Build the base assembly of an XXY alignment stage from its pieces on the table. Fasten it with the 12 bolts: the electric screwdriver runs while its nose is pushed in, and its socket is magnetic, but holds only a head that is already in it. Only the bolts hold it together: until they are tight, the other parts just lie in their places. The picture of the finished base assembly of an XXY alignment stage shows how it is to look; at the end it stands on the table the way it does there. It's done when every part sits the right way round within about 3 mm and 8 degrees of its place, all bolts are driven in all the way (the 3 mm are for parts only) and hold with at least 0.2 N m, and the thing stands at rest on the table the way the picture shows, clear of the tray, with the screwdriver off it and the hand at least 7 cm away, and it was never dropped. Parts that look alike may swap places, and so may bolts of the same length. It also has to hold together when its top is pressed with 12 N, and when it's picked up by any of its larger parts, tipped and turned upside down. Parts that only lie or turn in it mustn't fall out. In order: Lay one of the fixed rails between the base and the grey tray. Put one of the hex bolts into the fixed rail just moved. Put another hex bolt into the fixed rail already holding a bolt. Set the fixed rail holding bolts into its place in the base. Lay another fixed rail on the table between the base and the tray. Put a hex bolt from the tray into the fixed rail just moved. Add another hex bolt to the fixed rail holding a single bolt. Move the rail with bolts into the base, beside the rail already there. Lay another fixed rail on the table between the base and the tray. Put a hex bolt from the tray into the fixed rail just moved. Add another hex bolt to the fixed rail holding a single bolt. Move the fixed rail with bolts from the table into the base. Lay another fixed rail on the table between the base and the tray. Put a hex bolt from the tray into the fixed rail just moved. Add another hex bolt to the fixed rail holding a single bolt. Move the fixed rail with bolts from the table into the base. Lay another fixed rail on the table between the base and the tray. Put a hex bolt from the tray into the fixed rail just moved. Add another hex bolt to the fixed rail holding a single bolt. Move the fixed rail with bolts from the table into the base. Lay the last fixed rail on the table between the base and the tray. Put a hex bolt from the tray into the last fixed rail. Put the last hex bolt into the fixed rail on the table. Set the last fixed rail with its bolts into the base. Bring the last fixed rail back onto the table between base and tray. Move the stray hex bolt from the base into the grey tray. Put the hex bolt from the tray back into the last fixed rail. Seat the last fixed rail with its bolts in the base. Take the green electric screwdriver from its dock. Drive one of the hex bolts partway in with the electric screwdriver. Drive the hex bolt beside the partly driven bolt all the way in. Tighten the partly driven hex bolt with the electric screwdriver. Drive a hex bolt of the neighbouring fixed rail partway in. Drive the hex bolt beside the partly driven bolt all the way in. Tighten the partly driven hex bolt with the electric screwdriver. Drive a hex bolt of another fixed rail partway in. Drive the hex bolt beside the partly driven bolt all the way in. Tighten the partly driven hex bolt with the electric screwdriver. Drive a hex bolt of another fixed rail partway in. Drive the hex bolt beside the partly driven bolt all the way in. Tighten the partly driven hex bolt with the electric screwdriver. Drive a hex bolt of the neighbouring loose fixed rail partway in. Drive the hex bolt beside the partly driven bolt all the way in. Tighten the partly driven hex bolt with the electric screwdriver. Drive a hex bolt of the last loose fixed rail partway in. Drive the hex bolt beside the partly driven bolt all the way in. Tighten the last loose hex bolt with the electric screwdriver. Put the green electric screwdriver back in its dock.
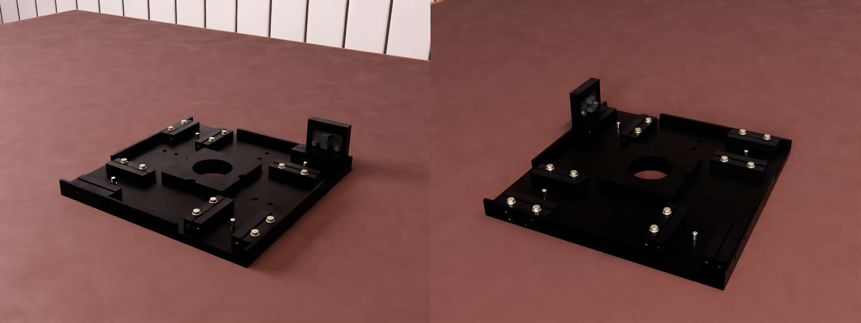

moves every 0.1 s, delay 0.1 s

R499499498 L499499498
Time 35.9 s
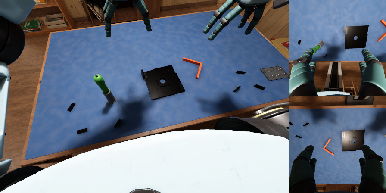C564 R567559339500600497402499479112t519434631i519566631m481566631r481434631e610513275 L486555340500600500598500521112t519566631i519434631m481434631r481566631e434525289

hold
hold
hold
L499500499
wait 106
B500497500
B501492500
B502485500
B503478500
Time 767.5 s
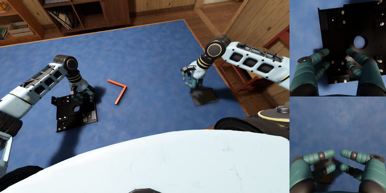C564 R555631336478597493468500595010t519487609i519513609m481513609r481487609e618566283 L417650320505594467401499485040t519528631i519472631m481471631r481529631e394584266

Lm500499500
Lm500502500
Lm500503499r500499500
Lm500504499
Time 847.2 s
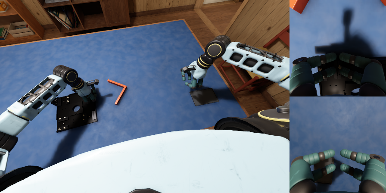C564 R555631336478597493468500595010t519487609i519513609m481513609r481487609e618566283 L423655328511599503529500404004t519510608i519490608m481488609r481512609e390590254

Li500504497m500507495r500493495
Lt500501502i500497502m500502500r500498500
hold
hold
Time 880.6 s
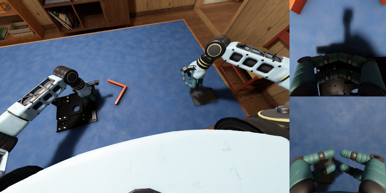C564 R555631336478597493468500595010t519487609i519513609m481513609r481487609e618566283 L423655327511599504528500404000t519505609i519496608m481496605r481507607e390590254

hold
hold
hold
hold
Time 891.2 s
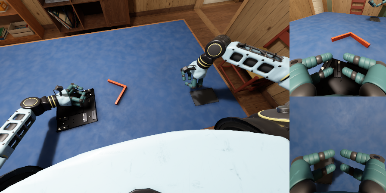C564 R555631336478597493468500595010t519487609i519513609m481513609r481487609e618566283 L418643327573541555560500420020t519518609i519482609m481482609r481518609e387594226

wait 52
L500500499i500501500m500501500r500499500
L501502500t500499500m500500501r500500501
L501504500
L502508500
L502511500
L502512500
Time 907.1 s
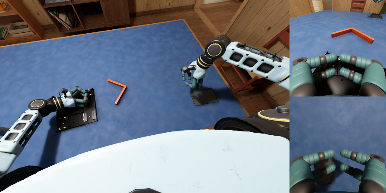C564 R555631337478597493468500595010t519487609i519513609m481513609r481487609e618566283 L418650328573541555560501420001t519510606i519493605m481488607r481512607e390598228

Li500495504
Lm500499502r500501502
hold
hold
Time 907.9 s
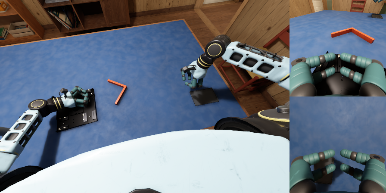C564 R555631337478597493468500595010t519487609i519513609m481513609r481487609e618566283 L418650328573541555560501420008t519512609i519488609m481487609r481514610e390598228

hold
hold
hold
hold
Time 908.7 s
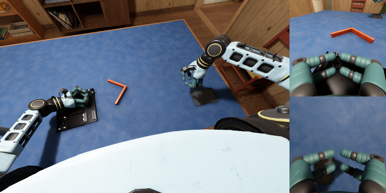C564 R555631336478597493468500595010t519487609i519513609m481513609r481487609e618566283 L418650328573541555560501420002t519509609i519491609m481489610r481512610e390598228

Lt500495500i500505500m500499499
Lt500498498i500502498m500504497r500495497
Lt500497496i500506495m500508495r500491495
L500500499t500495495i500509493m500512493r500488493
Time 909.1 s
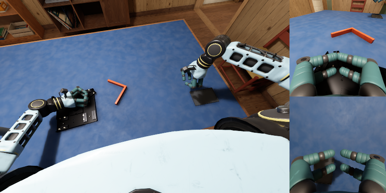C564 R555631336478597493468500595010t519487609i519513609m481513609r481487609e618566283 L418650328573541555560501420000t519505608i519494608m481492608r481509608e390598228

Lt500494496i500509493m500510493r500490493
Lt500495497m500508495r500492495
Lt500495497
hold
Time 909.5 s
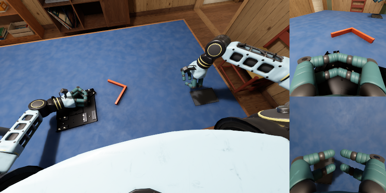C564 R555631336478597493468500595010t519487609i519513609m481513609r481487609e618566283 L418650327573541555560501420000t519504607i519496607m481496606r481506607e390598228

hold
Lt500495497m500508495
hold
Li500508494
Lm500508494r500492494
Lt500495497r500492495
hold
hold
Lt500494496i500508494
Lr500492494
Li500509494
Lm500508494
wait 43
L500499499
L500498499
L500496499
L499494499
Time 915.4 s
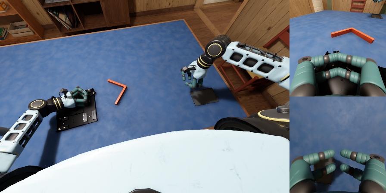C564 R555631336478597493468500595010t519487609i519513609m481513609r481487609e618566283 L418650327573541555560501420000t519504608i519497607m481497606r481504607e390598228

L499493499
L500492498
L501490499
L502488500
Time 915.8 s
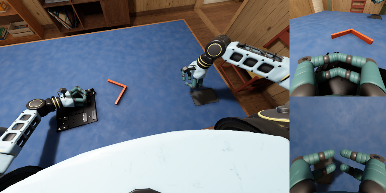C564 R555631336478597493468500595010t519487609i519513609m481513609r481487609e618566283 L418648327573541555560501420000t519504608i519497607m481497606r481504607e389597227

L503485502t500498497i500505496m500504497r500496496
L505483503t500509501i500492501m500491502r500508501
L505484504t500517502i500480503m500480504r500519503
L505487503t500520503i500478504m500478504r500521504
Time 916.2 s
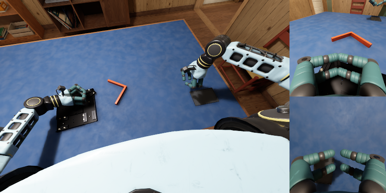C564 R555631336478597493468500595010t519487609i519513609m481513609r481487609e618566283 L419643328573541555560501420005t519511609i519491608m481490608r481510608e388595227

L503491502t500515502
Li500491501
hold
hold
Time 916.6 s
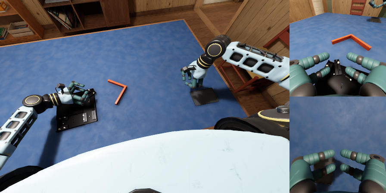C564 R555631336478597493468500595010t519487609i519513609m481513609r481487609e618566283 L420641329573541555560501420036t519526611i519474611m481474611r481526611e387594227

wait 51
Lt500500499i500500499m500500499r500500499
L500499499499500501500t500497498i500503498m500503498r500497498e497495502
L500499499498500503500
L500498498495499506500t500496499i500504499m500504499r500496499
L501498498492498510500t500499500i500501500m500501500r500500499
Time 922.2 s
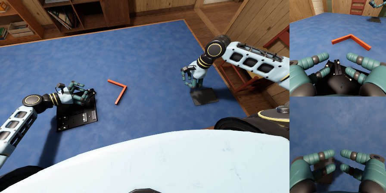C564 R555631336478597493468500595010t519487609i519513609m481513609r481487609e618565283 L420641329572543554560501420032t519524609i519476609m481476609r481524609e386593227

L501497498489496514500t500497499i500504498m500504498r500496498
L502497498486496518500t500495497i500508496m500508496r500492496
L501497498484495520500t500492496i500511494m500512494r500488494
L500499498482495521500
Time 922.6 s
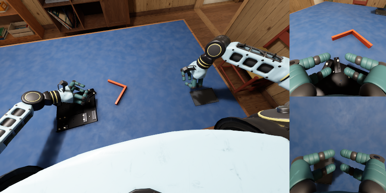C564 R555631336478597493468500595010t519487609i519513609m481513609r481487609e618566283 L420641329563559550562501422022t519519607i519481607m481482607r481519607e381585228

L499502498482494522500t500503502i500496503m500495503r500504503
L498506498481494522500m500492505
L497509498481494522500
L497512499481495521500
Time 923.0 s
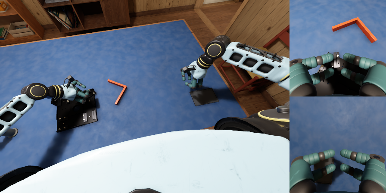C564 R555631336478597493468500595010t519487609i519513609m481513609r481487609e618566283 L420643328545580539566500425023t519520609i519481608m481481608r481519608e380582234

L497512499482495520500
L497512499483495518500
L498510499486496515500
L499507499489497512500
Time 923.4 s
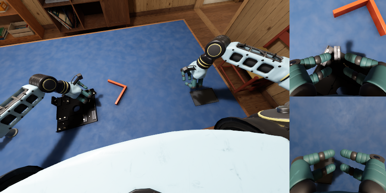C564 R555631336478597493468500595010t519487609i519513609m481513609r481487609e618566283 L419647328525594525570500429026t519521609i519479609m481479609r481521609e383585242

hold
hold
hold
L500500499499500501500
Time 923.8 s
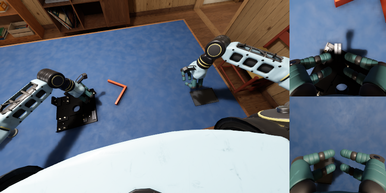C564 R555631336478597493468500595010t519487609i519513609m481513609r481487609e618566282 L418649327517597518572500430026t519521609i519479609m481479609r481521609e384586245

hold
hold
hold
hold
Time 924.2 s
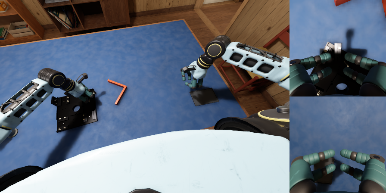C564 R555631336478597493468500595010t519487609i519513609m481513609r481487609e618566283 L418649327516597517572500430026t519521609i519479609m481479609r481521609e384586246

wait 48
L500500499t500495500i500505500m500505500r500495500
L500501499
L500503499t500495500i500505500m500505500r500495500
L500506500t500495500i500505500m500505500r500495500
L500507500t500495500i500505500m500505500r500495500
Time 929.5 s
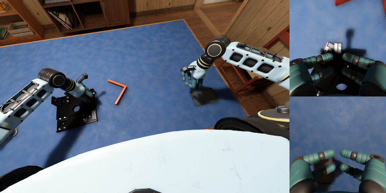C564 R555631336478597493468500595010t519487609i519513609m481513609r481487609e618566283 L418649327516597517572500430017t519517609i519484609m481483609r481516609e385586246

L500506500t500495500i500505500m500505500r500495500
L500505499t500495500i500505500m500505500r500495500
L501503499t500495500i500505500m500505500r500495500
L501504500t500495500i500505500m500505500r500495500
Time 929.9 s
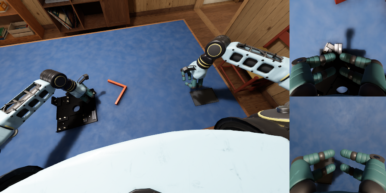C564 R555631336478597493468500595010t519487609i519513609m481513609r481487609e618566283 L419652328516597517572500430004t519510609i519490609m481490609r481510609e385587246

L500505500t500495500i500505500m500505500r500495500
L500507500t500499499i500501499m500501499r500499499
L500508499t500498498i500504497m500504497r500496497
L500507499t500497497i500506496m500505496r500495496
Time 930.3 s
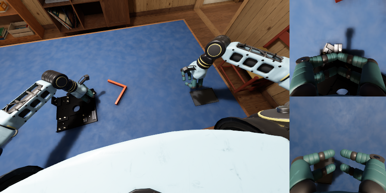C564 R555631336478597493468500595010t519487609i519513609m481513609r481487609e618566283 L419653328516597517572500430000t519506609i519493610m481493610r481507609e386587246

L500506500r500495497
Lm500505497
hold
hold
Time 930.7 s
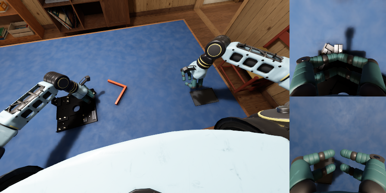C564 R555631336478597493468500595010t519487609i519513609m481513609r481487609e618566283 L419655328516597517572500430000t519506608i519494608m481494608r481506608e386588247

L500500499
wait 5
L501500500
hold
L502500501
L502499501
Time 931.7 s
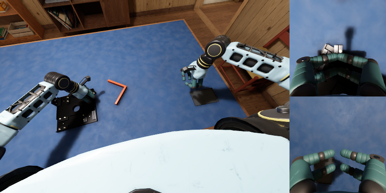C564 R555631336478597493468500595010t519487609i519513609m481513609r481487609e618566283 L419656328516597517572500430000t519506608i519494608m481494608r481506608e386589247

L502499501t500498499i500503498m500503498
L502499502
L502499502
L503499502t500498499
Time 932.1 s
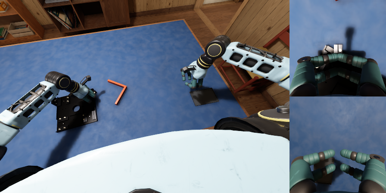C564 R555631336478597493468500595010t519487609i519513609m481513609r481487609e618566283 L420656329516597517572500430000t519505608i519496608m481496608r481505608e387589248

L504499502
L504500502
L503500502
L502500502
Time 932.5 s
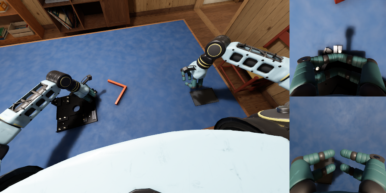C564 R555631336478597493468500595010t519487609i519513609m481513609r481487609e618566283 L421655330516597517572500430000t519505608i519496608m481496608r481505608e388589249

L502500502t500498499
L502500502m500503498
L503500502
L503500502
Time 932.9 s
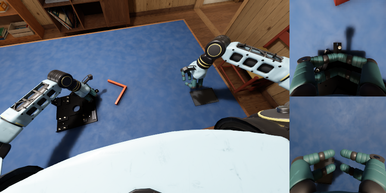C564 R555631336478597493468500595010t519487609i519513609m481513609r481487609e618566283 L421656331516597517572500430000t519504608i519495608m481496608r481505608e388590249

Lr500496498
L502499502
L502499502
L503499502m500503498
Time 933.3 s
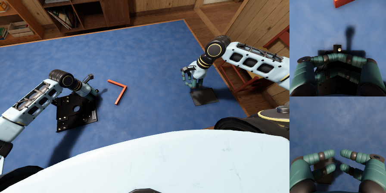C564 R555631336478597493468500595010t519487609i519513609m481513609r481487609e618566282 L422656331516597517572500430000t519504608i519495608m481496608r481504608e389590250

hold
L502500502
L502500501
L502500501
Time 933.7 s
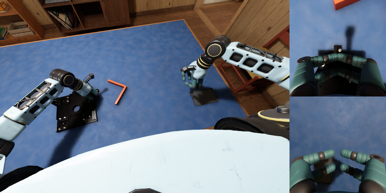C564 R555631336478597493468500595010t519487609i519513609m481513609r481487609e618566282 L423656332516597517572500430000t519504608i519495608m481495608r481504608e389590251

hold
hold
hold
hold
hold
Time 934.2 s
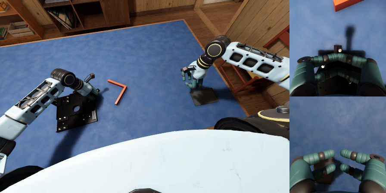C564 R555631336478597493468500595010t519487609i519513609m481513609r481487609e618566282 L423656333516597517572500430000t519504608i519495608m481495608r481504608e390591251

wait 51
L501499500500501500500
hold
L502498501
L502498501500502500500i500504498
L502498501
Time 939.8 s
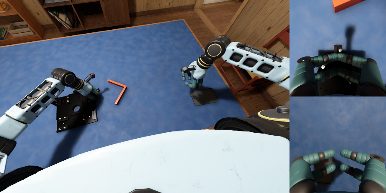C564 R555631336478597493468500595010t519487609i519513609m481513609r481487609e618566282 L424655333516597517571500429000t519504608i519496608m481495608r481504608e390591252

L502498501500502500500
L502498501500502500500m500504498
L503499501500503500500
L503499501
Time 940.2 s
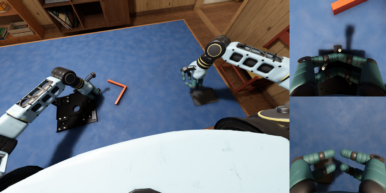C564 R555631336478597493468500595010t519487609i519513609m481513609r481487609e618566282 L425655334517597516569500428000t519505608i519496608m481496608r481504608e390591253

L503500501501503500500
L503500501
L503500501501503500500t500497498
L503500501
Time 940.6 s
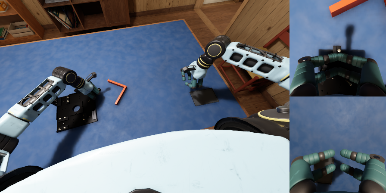C564 R555631336478597493468500595010t519487609i519513609m481513609r481487609e618566282 L426655334517597516567500426000t519505608i519496608m481496608r481504608e391591253

L504499501500503500500
L504499501
L503499501500503500500
L503500501
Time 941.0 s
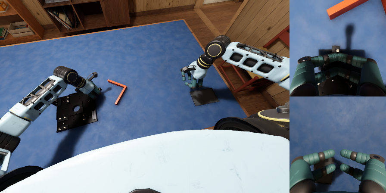C564 R555631336478597493468500595010t519487609i519513609m481513609r481487609e618566282 L427655335518597516565500424000t519504608i519496608m481496608r481505608e391591254

L503500501500503500500
L503500501
L503500501500502500500
L503500501500502500500i500504497
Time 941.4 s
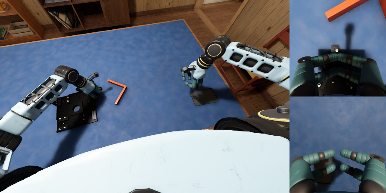C564 R555631336478597493468500595010t519487609i519513609m481513609r481487609e618566282 L428655335518597515563500422000t519504608i519496609m481496608r481504608e392591255

L503499500500502500500
L502499500500502500500
hold
hold
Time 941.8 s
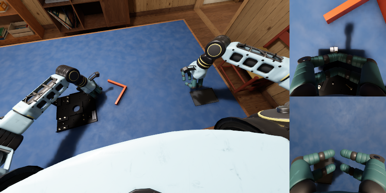C564 R555631336478597493468500595010t519487609i519513609m481513609r481487609e618566282 L428655336518597515561500421000t519504608i519496609m481496608r481504608e392591256

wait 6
L500499499
L500497499
L500495499
L500492499
L500489500
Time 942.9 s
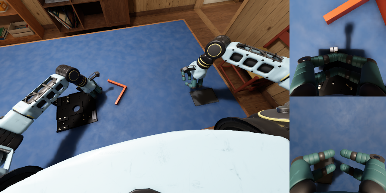C564 R555631336478597493468500595010t519487609i519513609m481513609r481487609e618566282 L429654336518597515561500421000t519504608i519496609m481496608r481504608e392591256

L500486500
L500484500t500502500i500499499m500499499r500501499
L500483499t500511501i500490500m500490500r500510501
L501486498t500514501i500484501m500484501r500516501
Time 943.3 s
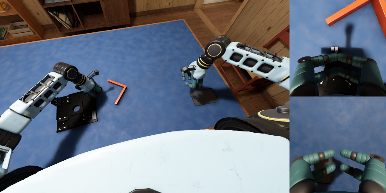C564 R555631336478597493468500595010t519487609i519513609m481513609r481487609e618566282 L429650336518597515561500421000t519506608i519495608m481495608r481505608e391590256

L501489498t500514501
Lt500508500
L500496499
Lm500498500r500502500
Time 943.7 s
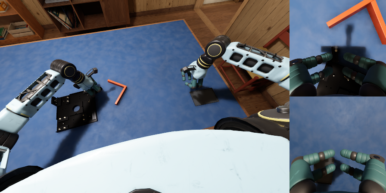C564 R555631336478597493468500595010t519487609i519513609m481513609r481487609e618566282 L429647336518597515561500421024t519520609i519480610m481480609r481520609e391589256

hold
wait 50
L498499499
L497499499498499502500
L495499499497497504500
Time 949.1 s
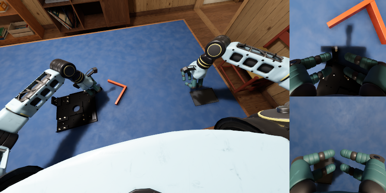C564 R555631336478597493468500595010t519487609i519513609m481513609r481487609e618566282 L428647336518597514561500421025t519521609i519480610m481479610r481521609e391589256

L494498499496496506500
L493498499495495506500
L494498499495495506500
L495499499496496505500
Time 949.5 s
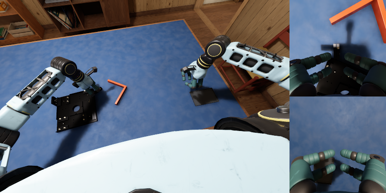C564 R555631336478597493468500595010t519487609i519513609m481513609r481487609e618566282 L426647336512599510565500424025t519521609i519480610m481479610r481521609e392589258

hold
L498499499
hold
hold
